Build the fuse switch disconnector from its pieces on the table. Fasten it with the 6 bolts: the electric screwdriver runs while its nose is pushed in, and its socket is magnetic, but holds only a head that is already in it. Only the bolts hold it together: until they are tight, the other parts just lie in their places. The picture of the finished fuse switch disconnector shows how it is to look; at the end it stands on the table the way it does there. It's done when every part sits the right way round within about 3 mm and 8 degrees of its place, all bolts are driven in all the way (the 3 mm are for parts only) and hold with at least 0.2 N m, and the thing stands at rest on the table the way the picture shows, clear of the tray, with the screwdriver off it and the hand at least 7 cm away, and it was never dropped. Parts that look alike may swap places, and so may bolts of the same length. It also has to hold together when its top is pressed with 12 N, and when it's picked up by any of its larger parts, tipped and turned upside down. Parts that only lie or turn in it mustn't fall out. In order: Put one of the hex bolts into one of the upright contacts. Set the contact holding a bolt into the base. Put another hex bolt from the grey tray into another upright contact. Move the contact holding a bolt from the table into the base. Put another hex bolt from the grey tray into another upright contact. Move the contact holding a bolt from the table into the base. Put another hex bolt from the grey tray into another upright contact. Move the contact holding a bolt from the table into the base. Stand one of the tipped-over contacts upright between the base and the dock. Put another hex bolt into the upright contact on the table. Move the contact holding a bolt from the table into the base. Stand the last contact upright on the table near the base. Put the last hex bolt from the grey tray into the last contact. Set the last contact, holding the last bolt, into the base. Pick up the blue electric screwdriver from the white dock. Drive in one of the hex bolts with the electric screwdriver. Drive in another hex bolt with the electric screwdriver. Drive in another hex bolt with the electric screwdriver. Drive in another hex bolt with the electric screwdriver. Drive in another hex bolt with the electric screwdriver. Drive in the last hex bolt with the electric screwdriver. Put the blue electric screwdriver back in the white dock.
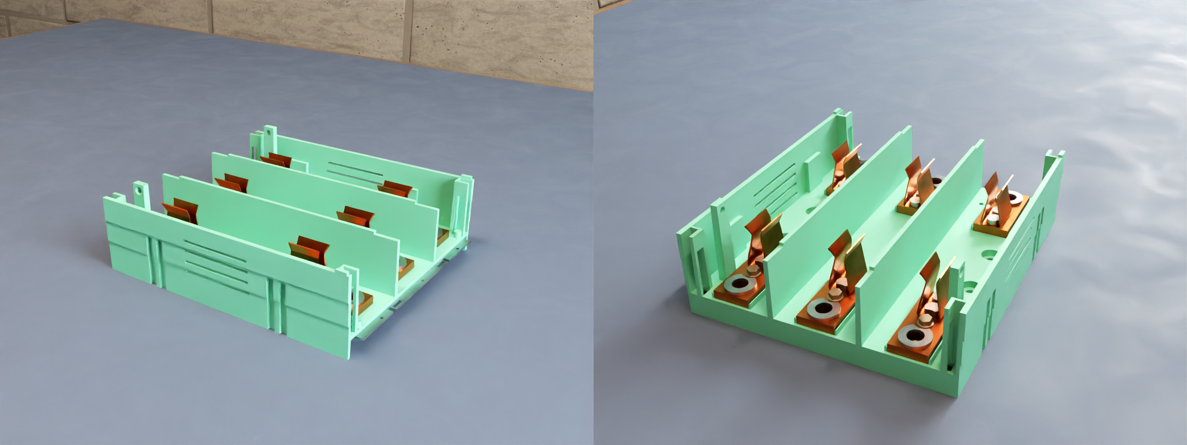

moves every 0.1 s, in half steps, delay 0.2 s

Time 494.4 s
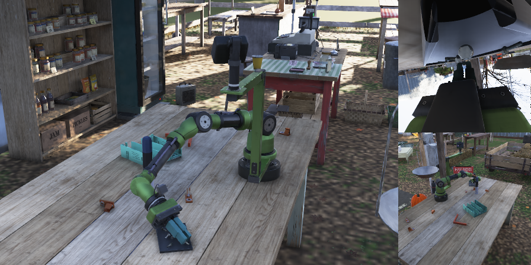C519 R494687547564549441568499573008e503625634

R497462538529514528500e528396529
R493470554535516533500e536392535
R493478565539518534500e545402532
R494484569542520532500e550416529
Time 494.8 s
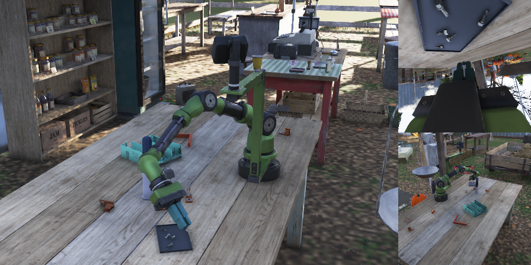C519 R494678553550568446574500567008e507607638

R496486574543520530500e550430526
R496488576544522529500e549442522
R496490579543524527500e546452519
R498494586546526524500e541462515
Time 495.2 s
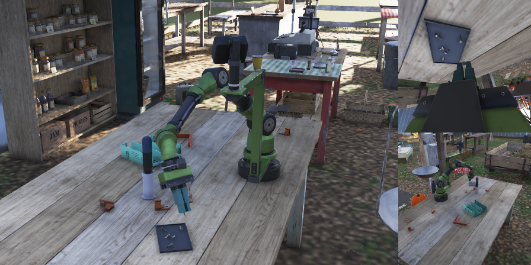C519 R492674568524591465583499555008e517588645

R502496590546526522500e537470510
R504498598546528519500e530476512
R502500605546532516500e516482515
R502504607543532513500e503488520
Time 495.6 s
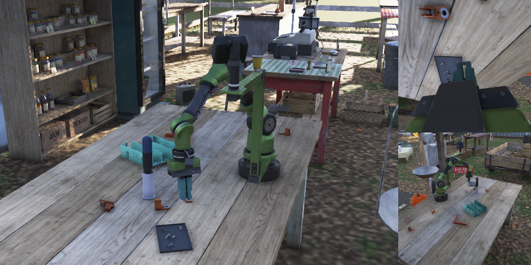C519 R492673587503600494593500538008e526579649

R504508609537530508500e492492526
R505514596530526504500
R506522578523520502500e493498510
R505528552516514501500
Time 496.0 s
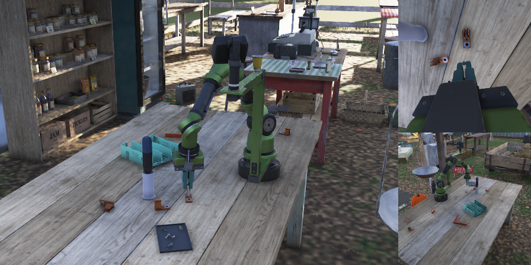C519 R493674610496597522599500516008e528575654

R503534525510508501500
R500530508
R501520501
hold
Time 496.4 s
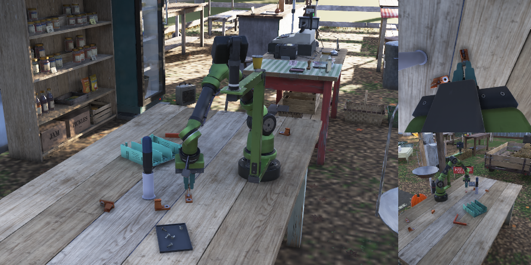C519 R494680619498595532600500507008e526576654

R500502500
hold
hold
hold
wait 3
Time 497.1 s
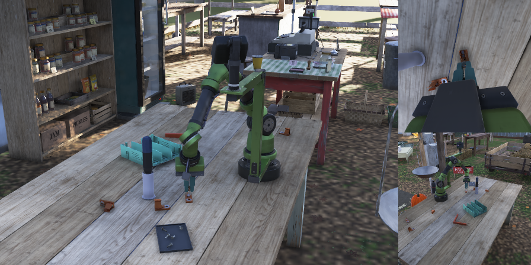C519 R494682619498595532600500507008e525577653

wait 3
R500506500
R500514500
R499522501
R500528503
R500526503
R500520503
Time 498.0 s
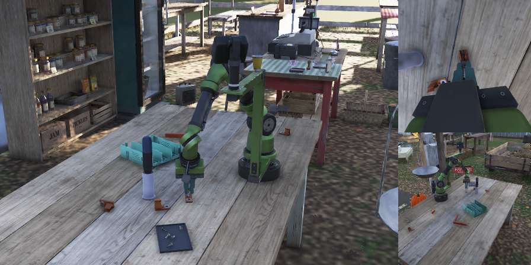C519 R494683619498595532600500507008e524578652

R499514501
R500508500
R500504500
R500504500
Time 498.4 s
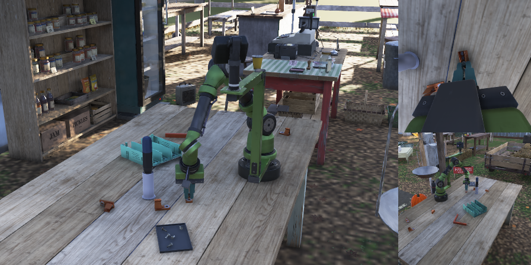C519 R494689620498595532600500507008e522580651

R500504500
R500504500
hold
hold
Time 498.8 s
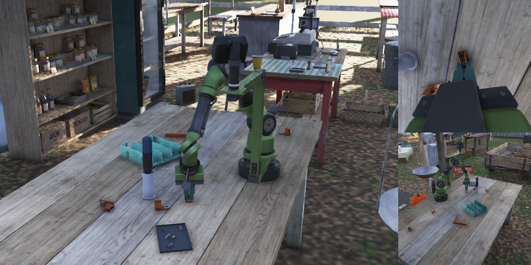C519 R494690620498595532600500507008e522581650

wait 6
R500500500500500500516
hold
hold
hold
hold
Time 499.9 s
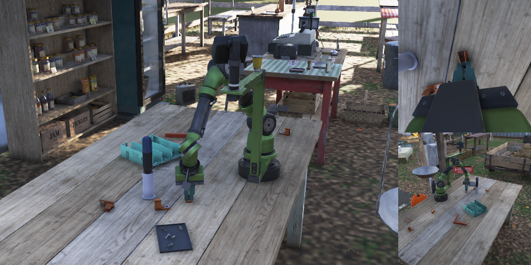C519 R494690620497595532600500507008e522581650

hold
R499500501499500499500
R499500504493500499500
R499500510487500499500
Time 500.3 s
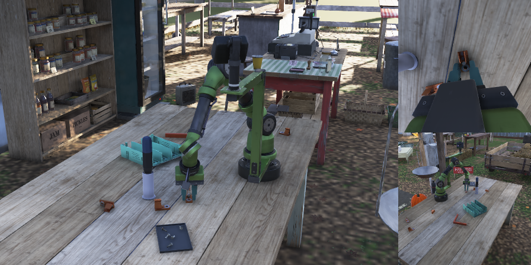C519 R494690620498595532600500507024e522581650

R499498516482500499500
R499498518477500498500
R499498518474498498500
R498498520474498498500
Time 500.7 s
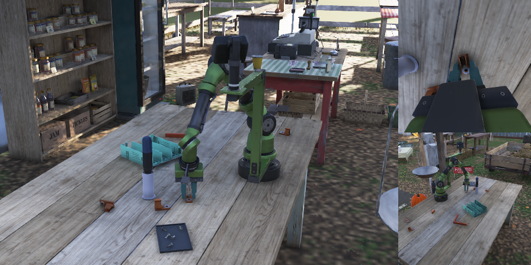C519 R494690623499598522600500507024e522578655

R498498520474500498500
R499498516480500498500
R500502508
hold
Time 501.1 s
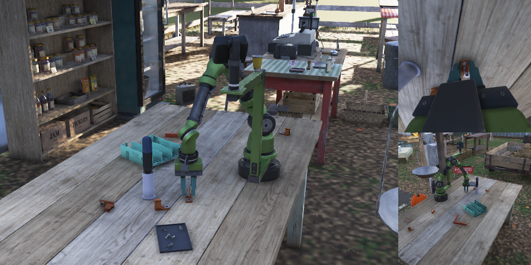C519 R494690627500600503600500508024e524574665

R500502500500500500500
R500502500500500500476
hold
R500500500
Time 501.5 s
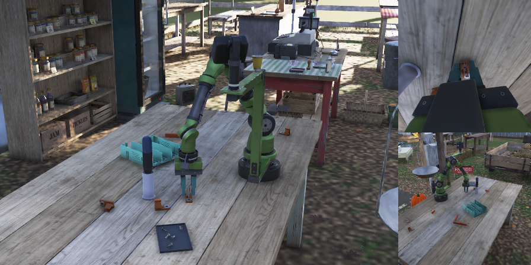C519 R494690627500600501600500509024e524573668

hold
hold
hold
hold
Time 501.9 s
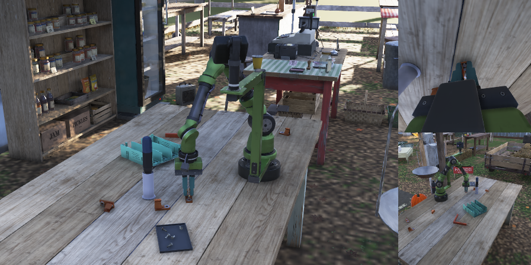C519 R494690627500600501600500508012e524573668

hold
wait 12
R500494500
R500484500
R499466501500498500500
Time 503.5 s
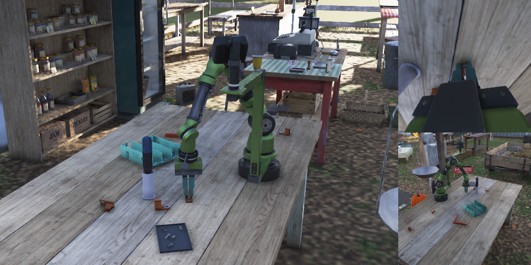C519 R494690627500600501600500508012e524573667

R496446507500496500500
R485434524500490500500
R471434547500484500500
R459442569499480499500
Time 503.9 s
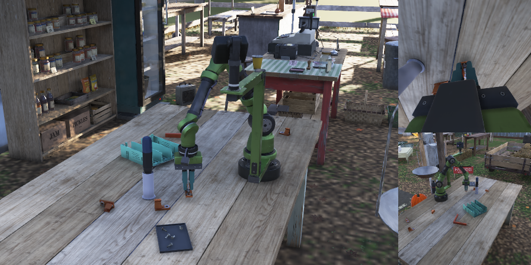C519 R493683628500600501600500510012e528570670

R454454580500478500500
R452466587501478499500
R450472590503476500500
R447476590501474501500e496502533
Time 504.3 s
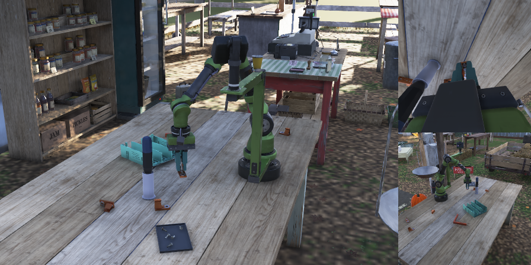C519 R486671641500600500597500524012e536566678

R448482589500472500500
R448486589500472500500
R447490590501474501500
R447494590501474501500
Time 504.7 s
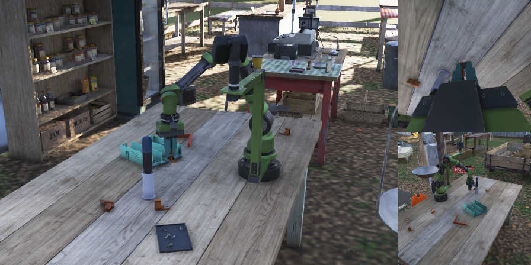C519 R475665661501600500591500541012e536566685

R447498590500474500500
R447502590500476500500
R447506590500478500500
R451512583501480501500
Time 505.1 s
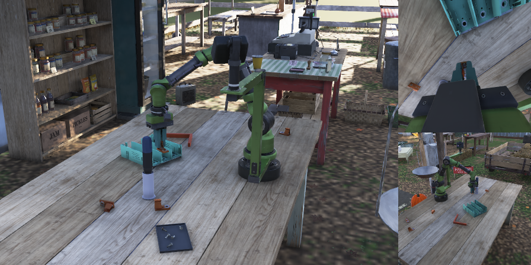C519 R464664680500600500581500558012e531569692

R458518573501482501500
R466524556501488501500
R478528534500492500500
R489526514
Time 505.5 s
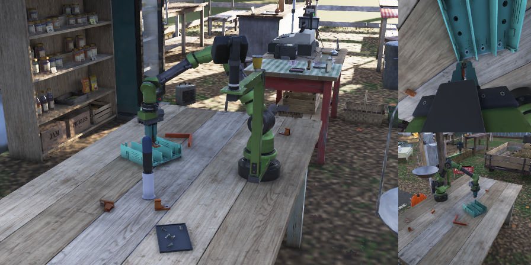C519 R453666698500600500571500570012e524575700

R496518504
R499510501
hold
hold
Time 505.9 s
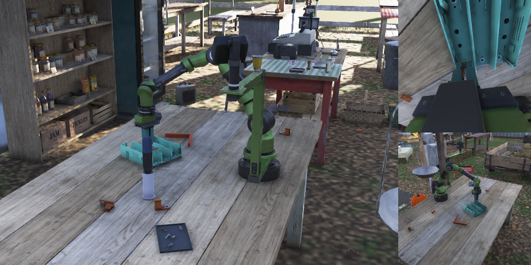C519 R450672703500600500569500573012e520579703

hold
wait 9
R500504500
R500510500500498503500
R500522500
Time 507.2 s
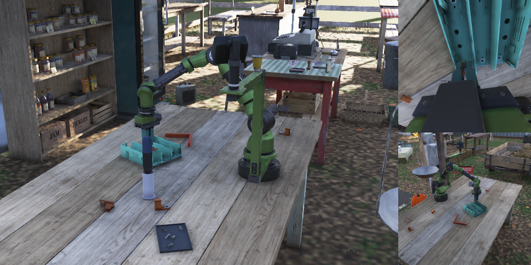C519 R450672703500600500569500572012e519579703

R499538499
R499546499e482520513
R500540500
R501530501
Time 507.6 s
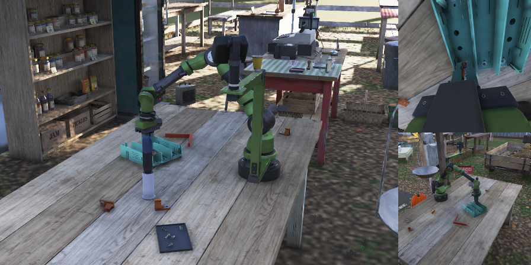C519 R450679703499600500568500573012e518580704

R500518500
R500512500
R500506500
R500506500
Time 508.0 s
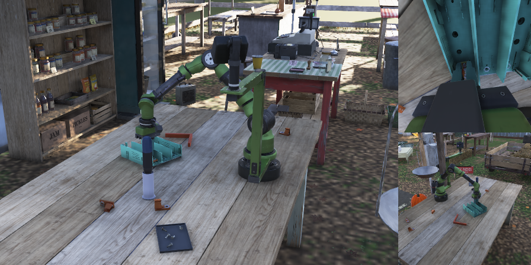C519 R450684703499600500568501573012e515583705

R500504500
R501504499
R501504499
R500504500
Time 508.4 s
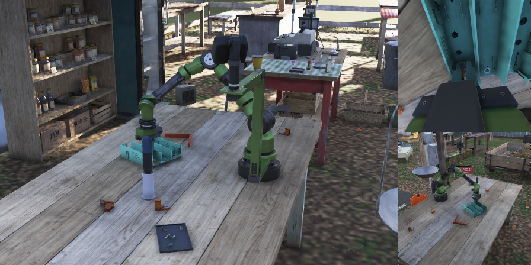C519 R450686703499600500568500573012e515584706

hold
hold
hold
hold
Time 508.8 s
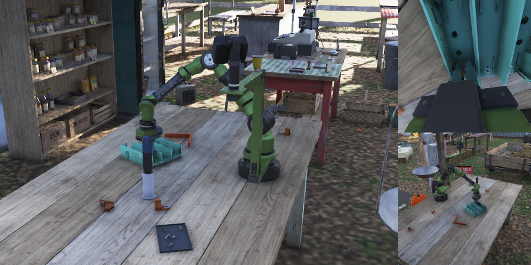C519 R450686703499600500568500573012e515584706

hold
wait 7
R500498500
hold
R499498501500502500500
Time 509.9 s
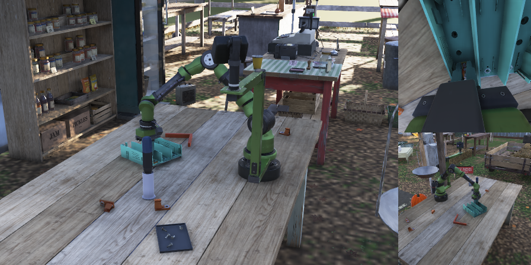C519 R450686703499600500568500573012e515584706

hold
hold
hold
R500502500
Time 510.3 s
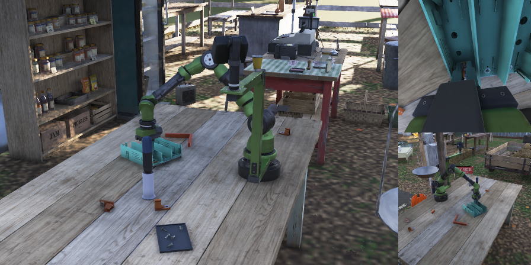C519 R450686703499600500569500572012e515584706

hold
hold
R501500499
hold
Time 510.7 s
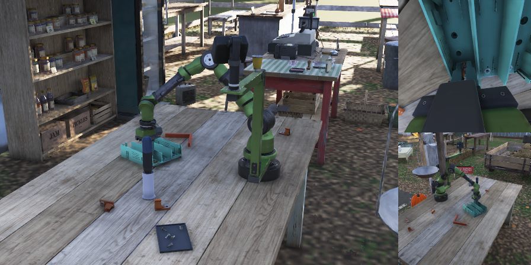C519 R450686703499600500569500572012e515584706

hold
R500500500499500499500
hold
hold
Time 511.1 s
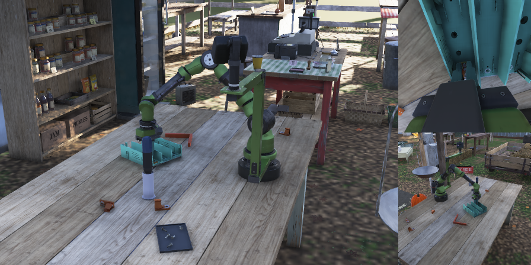C519 R450686703499600500569500573012e515584705

hold
hold
hold
hold
hold
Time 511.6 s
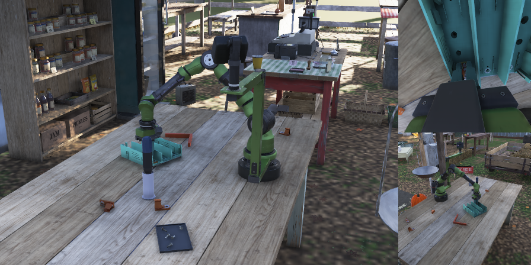C519 R450686703500600500569500572012e514584706

hold
R500498500
R500496500
R499496501
hold
R500502500
